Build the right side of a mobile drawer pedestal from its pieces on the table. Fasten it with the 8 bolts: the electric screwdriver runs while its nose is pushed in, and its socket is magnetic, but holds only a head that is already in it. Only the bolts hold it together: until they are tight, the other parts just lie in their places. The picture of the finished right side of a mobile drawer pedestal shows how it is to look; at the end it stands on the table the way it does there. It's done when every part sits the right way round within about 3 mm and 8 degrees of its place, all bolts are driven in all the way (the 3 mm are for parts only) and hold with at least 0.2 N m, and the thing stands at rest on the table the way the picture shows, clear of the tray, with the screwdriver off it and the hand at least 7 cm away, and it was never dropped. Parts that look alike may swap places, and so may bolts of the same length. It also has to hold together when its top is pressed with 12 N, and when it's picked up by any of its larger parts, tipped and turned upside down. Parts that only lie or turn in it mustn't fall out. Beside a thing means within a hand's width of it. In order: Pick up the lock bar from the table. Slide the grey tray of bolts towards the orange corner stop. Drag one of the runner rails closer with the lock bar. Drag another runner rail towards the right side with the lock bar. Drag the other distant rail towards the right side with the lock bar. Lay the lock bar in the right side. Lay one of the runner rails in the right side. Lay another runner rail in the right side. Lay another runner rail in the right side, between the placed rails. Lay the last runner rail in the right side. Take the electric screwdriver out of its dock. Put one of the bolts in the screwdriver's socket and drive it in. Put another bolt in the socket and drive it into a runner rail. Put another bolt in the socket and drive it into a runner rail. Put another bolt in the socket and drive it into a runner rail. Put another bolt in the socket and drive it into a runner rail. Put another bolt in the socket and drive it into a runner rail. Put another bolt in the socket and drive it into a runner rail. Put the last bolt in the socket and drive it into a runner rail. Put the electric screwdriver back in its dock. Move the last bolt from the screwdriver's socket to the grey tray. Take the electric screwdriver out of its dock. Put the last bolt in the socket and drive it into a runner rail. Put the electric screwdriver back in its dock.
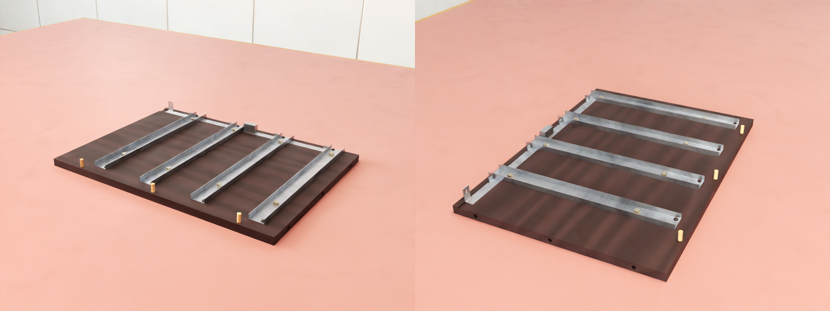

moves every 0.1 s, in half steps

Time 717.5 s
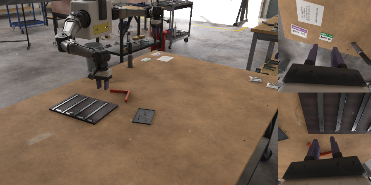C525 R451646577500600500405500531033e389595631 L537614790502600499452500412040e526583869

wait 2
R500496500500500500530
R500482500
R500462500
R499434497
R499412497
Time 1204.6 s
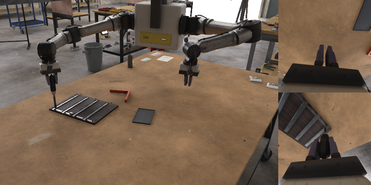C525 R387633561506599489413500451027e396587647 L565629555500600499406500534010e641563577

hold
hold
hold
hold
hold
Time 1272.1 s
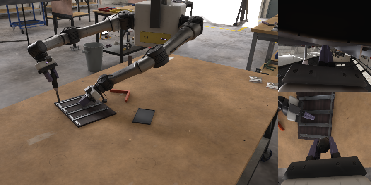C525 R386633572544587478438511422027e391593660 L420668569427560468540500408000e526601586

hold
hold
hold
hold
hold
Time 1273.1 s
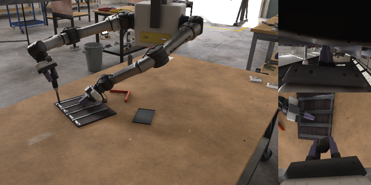C525 R386633572544587477438511422027e391593660 L420668570427560468540500408000e526601586

hold
hold
hold
hold
hold
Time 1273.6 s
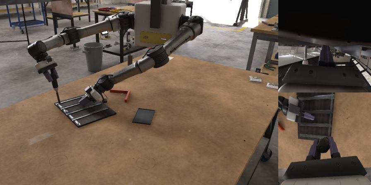C525 R386633572544587477438511422027e391593660 L420668570427560468540500408000e526601586

hold
hold
hold
hold
hold
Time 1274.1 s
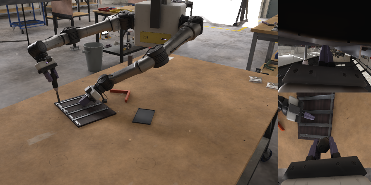C525 R386633572544587477438511422027e391593660 L420668570427560468540500408000e526601586

hold
hold
hold
hold
hold
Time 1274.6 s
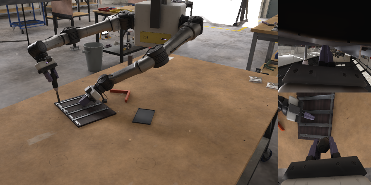C525 R386633572544587477438511422027e391593660 L420668570427560468540500408000e526601586

hold
hold
hold
hold
hold
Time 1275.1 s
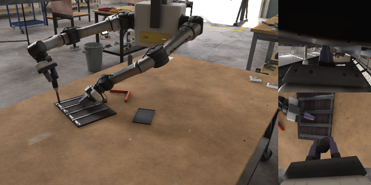C525 R386633572544587477438511422027e391593661 L420668570427560468540500408000e526601586

hold
L505528503
L505532503
hold
hold
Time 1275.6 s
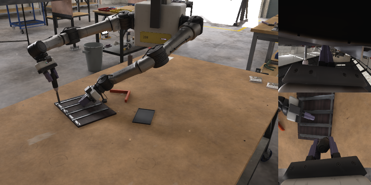C525 R386633572544587477438511422027e391593660 L420668569426559468540500408000e526601586

hold
hold
hold
hold
hold
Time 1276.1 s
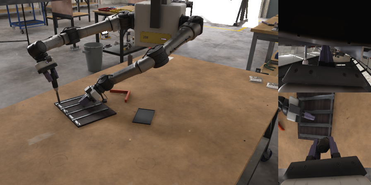C525 R385633572544587477438511422027e391593660 L420668569426559468540500408000e526601586

hold
hold
hold
hold
R499504497501502498500
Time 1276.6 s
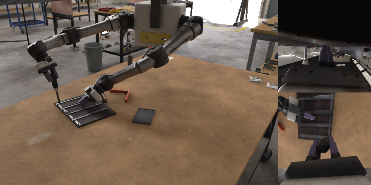C525 R385633572544587477438511422027e391593660 L420668569426559468540500408000e526601586

R497504496504502497500
R495504493504502495500
R495506493505502494500
R495506493
R496504494504502495500
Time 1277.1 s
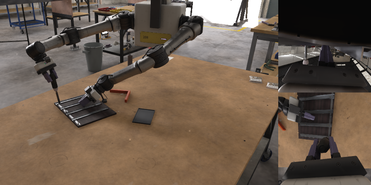C525 R385633571546586480439515422027e392593658 L420668569426559468540500408000e526601586

hold
hold
hold
hold
hold
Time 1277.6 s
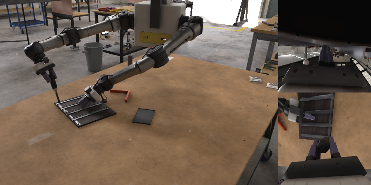C525 R384633571547586481438517423027e393593656 L419668569426559468540500408000e526601586

hold
hold
hold
hold
hold
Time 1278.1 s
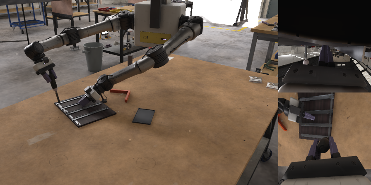C525 R384633571547586481438517423027e393592656 L419668569426559468540500408000e526601586

hold
hold
hold
R501506498
R500508496502500496500
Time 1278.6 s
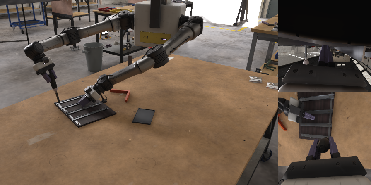C525 R384633571547586481438517423027e393592655 L419668569426559468540500408000e526601586

R498508495504500497500
R498506495504502497500
hold
R499506497
hold
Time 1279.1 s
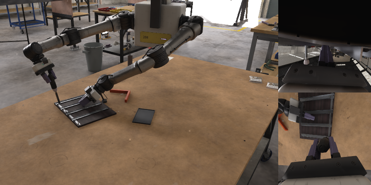C525 R384633570549586483439519423027e394592653 L420668569426559468540500408000e526601586

hold
R499506497501502498500
hold
hold
R498504499
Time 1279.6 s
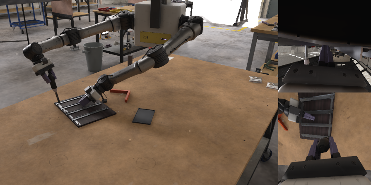C525 R384633570549586483439520423027e394592652 L420668569426559468540500408000e526601586

hold
hold
hold
R499506497
hold
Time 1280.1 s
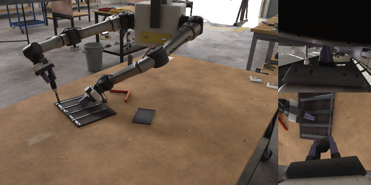C525 R384633570549586483439520423027e394592652 L420668569426559468540500408000e526601586

hold
hold
hold
R497504496504502497500
R496506494504502495500
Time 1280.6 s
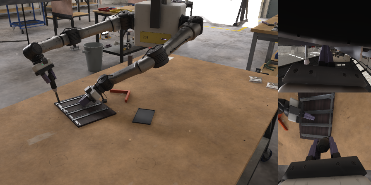C525 R383633569549586484439520423027e395592652 L420668569426559468540500408000e526601586

R495506493504502495500
R495506493507502495500
R495506493
L507534503
hold
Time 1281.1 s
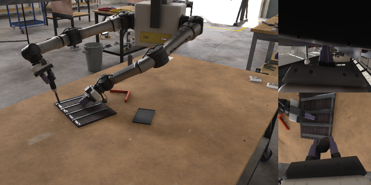C525 R383634569551585487441524423028e396591648 L420668569426559468540500408000e526601586

hold
hold
hold
hold
R496506494
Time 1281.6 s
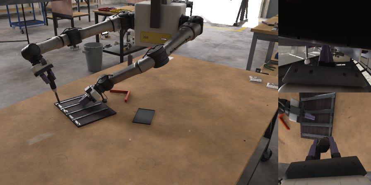C525 R383634569551585487441524423028e396591648 L420668569426559468540500408000e526601586

hold
hold
hold
hold
hold
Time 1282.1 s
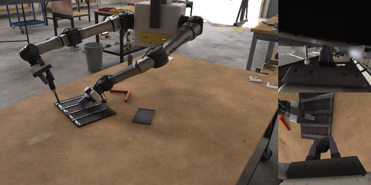C525 R382634568552585488440526425027e398591646 L419668569426559468540500408000e526601586

hold
hold
hold
hold
hold
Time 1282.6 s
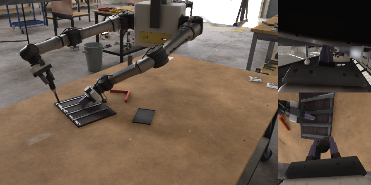C525 R382634568552585487440525424027e397591646 L419668569426559468540500408000e526601586

hold
hold
hold
hold
hold
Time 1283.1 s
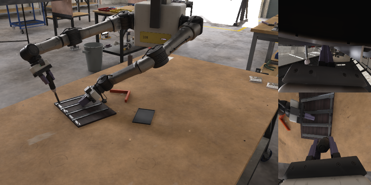C525 R382634568552585487440525424027e397591646 L419668569426559468540500408000e526601586

hold
hold
hold
hold
hold
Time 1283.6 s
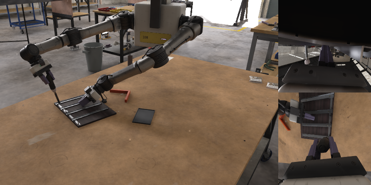C525 R382634568552585487440525424027e397591646 L419668569426559468540500408000e526601586

hold
hold
hold
hold
hold
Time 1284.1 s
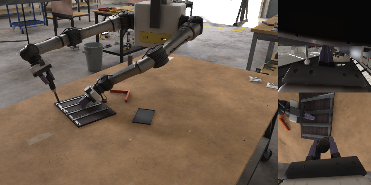C525 R382634568552585487440525424027e397591646 L419668569426559468540500408000e526601586

hold
hold
hold
hold
hold
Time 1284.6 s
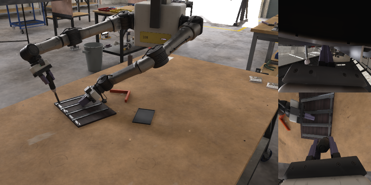C525 R382634568552585487440525424027e397591646 L419668569426559468540500408000e526601586

hold
hold
hold
hold
hold
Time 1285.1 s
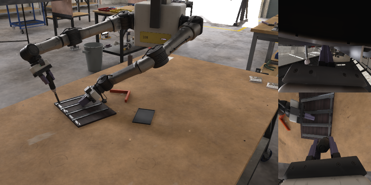C525 R382634568552585487440525424027e397591646 L419668569426559468540500408000e526601586

hold
hold
hold
hold
hold
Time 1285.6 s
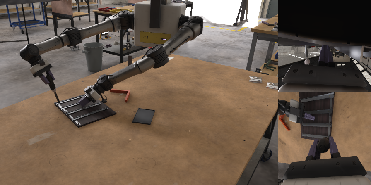C525 R382634568552585487440525424027e397591646 L419668569426559468540500408000e526601586

hold
hold
hold
hold
hold
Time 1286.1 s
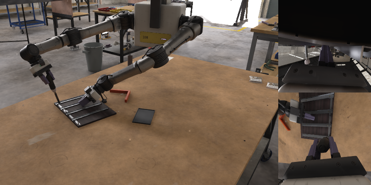C525 R382634568552585487440525424027e397591646 L419668569426559468540500408000e526601586

hold
hold
hold
hold
hold
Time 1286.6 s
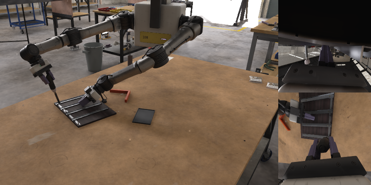C525 R382634568552585487440525424027e397591646 L419668569426559468540500408000e526601586

hold
hold
hold
hold
hold
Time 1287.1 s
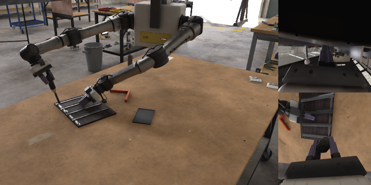C525 R382634568552585487440525424027e397591646 L419668569426559468540500408000e526601586

hold
hold
hold
hold
hold
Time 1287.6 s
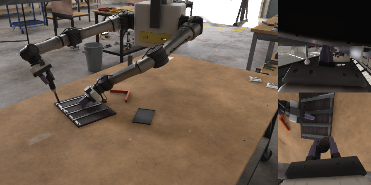C525 R382634568552585487440525424027e397591646 L419668569426559468540500408000e526601586

hold
hold
R506504505497502501500
R508504511494502504500
R511502514490500506500
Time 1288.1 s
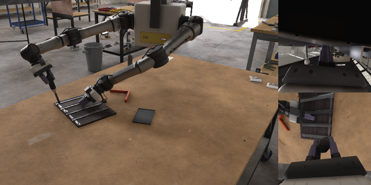C525 R382633568551585486439524425027e396592648 L419668569426559468540500408000e526601586

R513502515490500506500
R512502512490500506500
hold
R505504504
hold
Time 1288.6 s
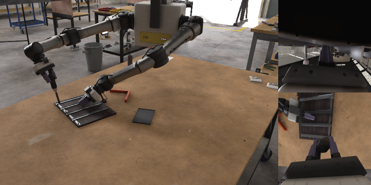C525 R384633570548586482438518423027e393593655 L419668569426559468540500408000e526601586

hold
hold
hold
hold
hold
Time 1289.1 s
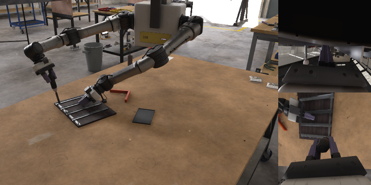C525 R384633570548586482438518423027e393593655 L419668569426559468540500408000e526601586

hold
R505504504
R507504508494500504500e490496522
R510502511490500506500
R512502512490502506500
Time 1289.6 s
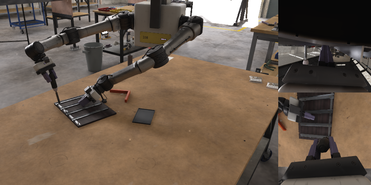C525 R384633571546586480438515423027e392592658 L419668569426559468540500408000e526601586

R511502510490502506500
R508502506494500504500
hold
R504504502
hold
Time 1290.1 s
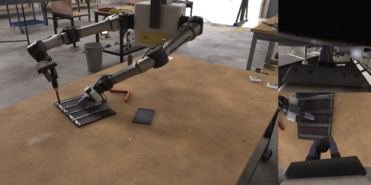C525 R385633572544587477438511423027e390592661 L419668569426559468540500408000e526601586

hold
hold
hold
hold
hold
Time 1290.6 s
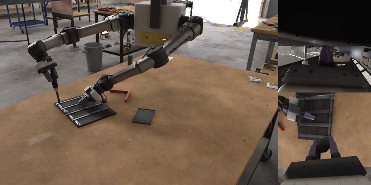C525 R385633572544587477438511423027e390592661 L419668569426559468540500408000e526601586

R505504504
R507502508494500504500
R510502511490500506500
R512502512490500506500
R511502510491500505500
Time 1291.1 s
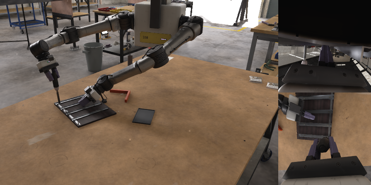C525 R386632574542587474437507422027e389593665 L419668569426559468540500408000e526601586

hold
hold
hold
hold
hold
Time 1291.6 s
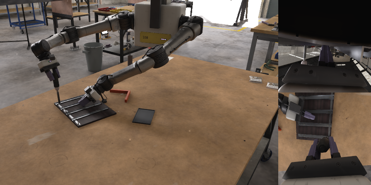C525 R387632574540587473437504422027e388593667 L419668569426559468540500408000e526601586

hold
hold
hold
hold
R505504504495500502500
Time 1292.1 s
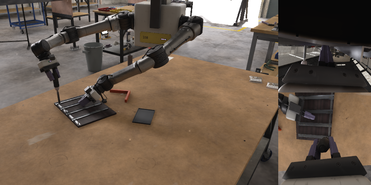C525 R387632574540587473437504422027e388593667 L419668569426559468540500408000e526601586

R507504508494502504500
R510504511490502506500
R512504512490500506500
R510504511490500506500
hold
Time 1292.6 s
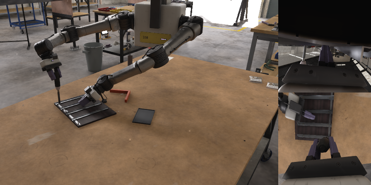C525 R388632576537587468437499422027e387593672 L419668569426559468540500408000e526601586

hold
hold
hold
hold
hold
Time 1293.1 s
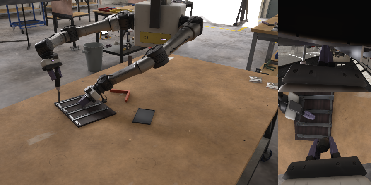C525 R389632577536587467437497422027e387593672 L419668569426559468540500408000e526601586

hold
hold
hold
hold
R506504505494500504500
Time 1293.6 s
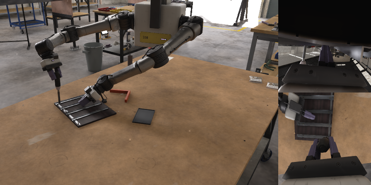C525 R389632577536587467437497422027e387593672 L419668569426559468540500408000e526601586

R509504509491500505500
R508504511490500506500
R507504508
R506504505494500504500
hold
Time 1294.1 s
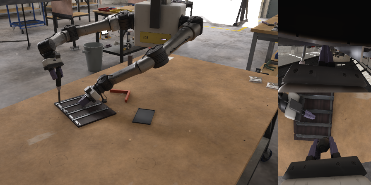C525 R390632578534587464437492423027e386592676 L419668569426559468540500408000e526601586

hold
R502504501497500501500
hold
hold
hold
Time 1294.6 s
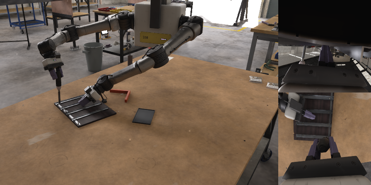C525 R390632578534587464437492423027e386592676 L419668569426559468540500408000e526601586

hold
hold
hold
R505504503495500502500
R506506505494500504500
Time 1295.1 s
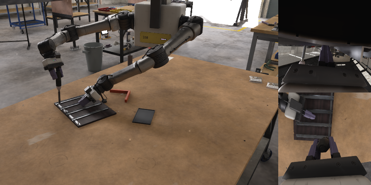C525 R390632578534587464437492423027e386592676 L419668569426559468540500408000e526601586

R508506506491500505500
R509506509491500505500
hold
hold
hold
